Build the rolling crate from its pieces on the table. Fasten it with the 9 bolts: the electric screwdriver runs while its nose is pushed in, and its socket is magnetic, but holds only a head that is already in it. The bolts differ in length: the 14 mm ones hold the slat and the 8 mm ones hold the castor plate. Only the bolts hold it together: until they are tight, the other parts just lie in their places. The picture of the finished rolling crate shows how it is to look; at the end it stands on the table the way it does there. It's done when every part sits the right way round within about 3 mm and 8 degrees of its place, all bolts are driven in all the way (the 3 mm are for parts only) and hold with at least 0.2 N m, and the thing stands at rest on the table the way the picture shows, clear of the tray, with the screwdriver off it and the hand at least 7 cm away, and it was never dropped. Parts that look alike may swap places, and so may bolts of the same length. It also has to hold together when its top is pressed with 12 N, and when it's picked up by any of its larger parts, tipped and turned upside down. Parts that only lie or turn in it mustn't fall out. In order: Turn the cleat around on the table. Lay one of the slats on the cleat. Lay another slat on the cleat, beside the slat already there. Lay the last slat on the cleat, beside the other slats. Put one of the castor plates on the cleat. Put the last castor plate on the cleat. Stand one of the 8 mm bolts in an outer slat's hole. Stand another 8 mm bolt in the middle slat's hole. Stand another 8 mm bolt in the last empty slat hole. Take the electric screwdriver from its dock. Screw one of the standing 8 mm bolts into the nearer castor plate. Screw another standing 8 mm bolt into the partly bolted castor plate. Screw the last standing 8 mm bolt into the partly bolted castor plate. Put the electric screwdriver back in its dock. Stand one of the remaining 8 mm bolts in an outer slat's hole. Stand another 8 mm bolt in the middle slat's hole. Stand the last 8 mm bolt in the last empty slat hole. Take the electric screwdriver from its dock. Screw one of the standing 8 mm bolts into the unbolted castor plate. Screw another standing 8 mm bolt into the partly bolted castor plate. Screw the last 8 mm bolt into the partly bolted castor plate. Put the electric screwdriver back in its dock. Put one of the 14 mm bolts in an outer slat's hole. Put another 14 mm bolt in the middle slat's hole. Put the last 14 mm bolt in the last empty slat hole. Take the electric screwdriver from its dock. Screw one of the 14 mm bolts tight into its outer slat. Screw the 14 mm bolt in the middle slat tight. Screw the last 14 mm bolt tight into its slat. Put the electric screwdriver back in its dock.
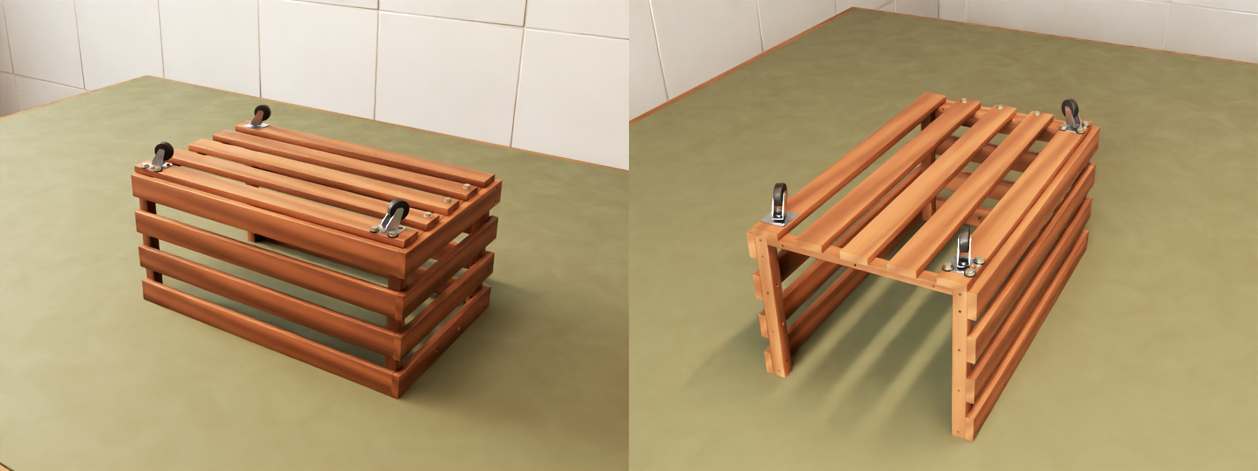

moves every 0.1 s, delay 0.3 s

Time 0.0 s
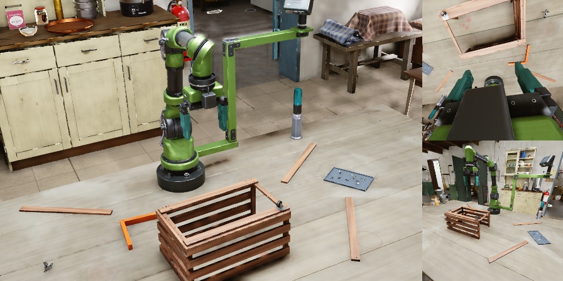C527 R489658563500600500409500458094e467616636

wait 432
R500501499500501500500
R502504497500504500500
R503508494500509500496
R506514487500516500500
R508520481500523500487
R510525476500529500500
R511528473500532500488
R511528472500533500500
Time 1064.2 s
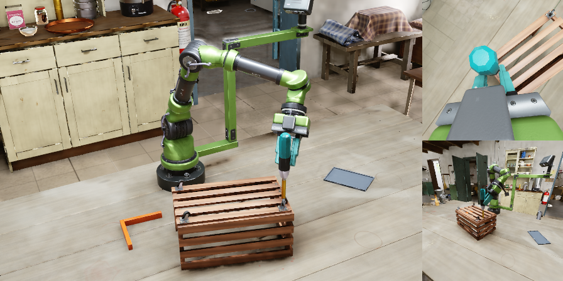C527 R542682558479579443406500535029e483623620

hold
R500505499
hold
hold
hold
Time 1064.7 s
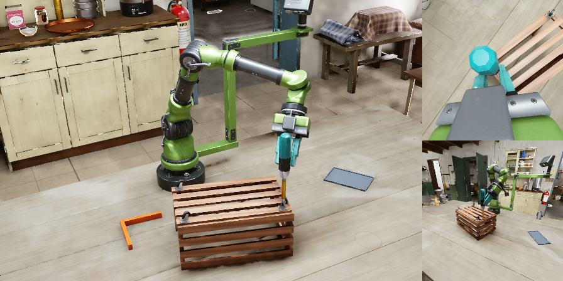C527 R542682558479580443406500535029e483624620

hold
hold
hold
hold
hold
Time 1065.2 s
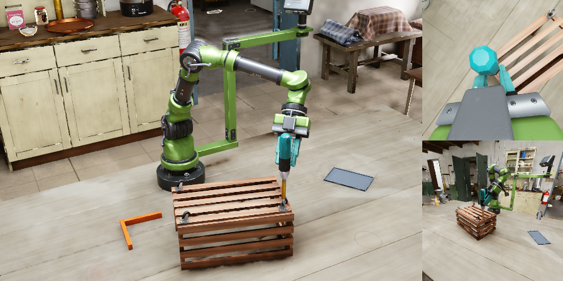C527 R542682558478580443406499535029e483624620

hold
hold
hold
R499504499
hold
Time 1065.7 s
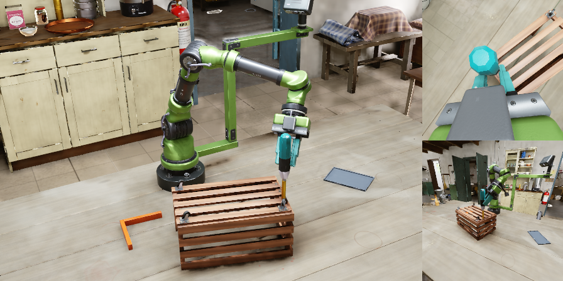C527 R542682558478580443406499535029e483624620

hold
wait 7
R500502499
R500500500
R500499500500498500500
R500499500500496500500
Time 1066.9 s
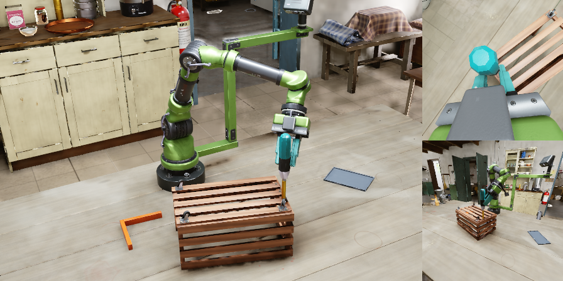C527 R542682558479580443406500535029e483624620

R499499500
hold
hold
R500498500
hold
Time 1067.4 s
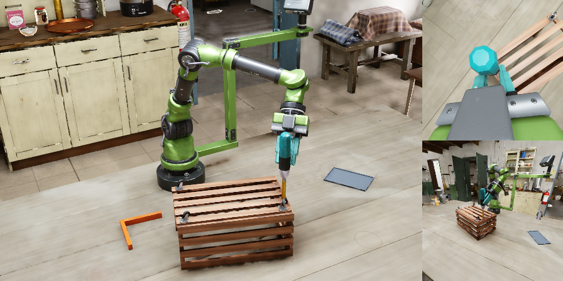C527 R542681558481580443405500531029e482623621

hold
R500497500
R500496500
R500496500499500500500
R500496501
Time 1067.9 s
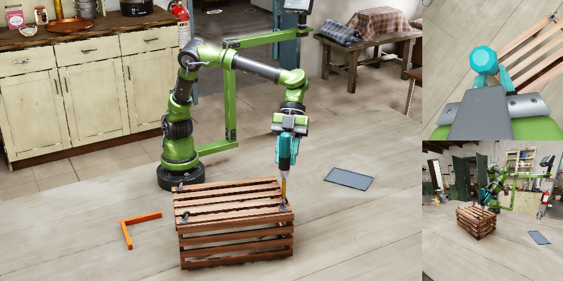C527 R542681558481580443405500531029e482623621

R500497501
hold
R500498499
hold
hold
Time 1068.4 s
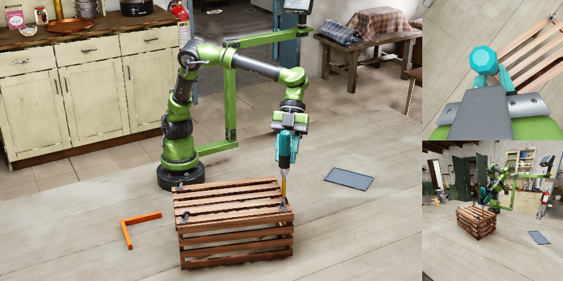C527 R542680558481580443405500531029e482623621

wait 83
R500498501
R500495501
R501490500
R501485500
R501482501
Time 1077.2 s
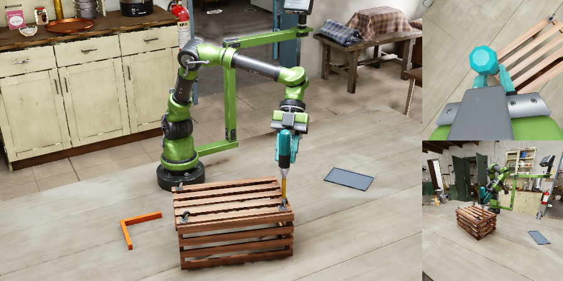C527 R542679558481580443405500531029e482623621

R502482503499498500500
R507485508499492500500
R512490515499485500500
R517497525499477501500
R522503534499471501500
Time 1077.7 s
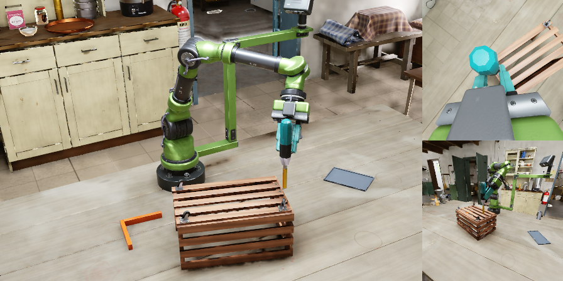C527 R543671560484579441404500526029e481621624

R524505540499467500500
R525504544499466499500
R525504548499467500500
R524505550499467500500
R523505550499468499500
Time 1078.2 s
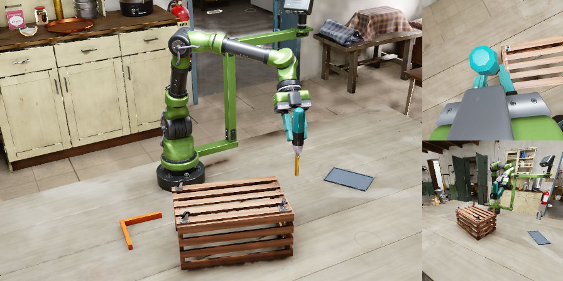C527 R555672578517578440404500472029e473616639

R522504548499469499500
R521504547500469499500
R518505547500469499500
R515505548499470499500
R513506550499470499500
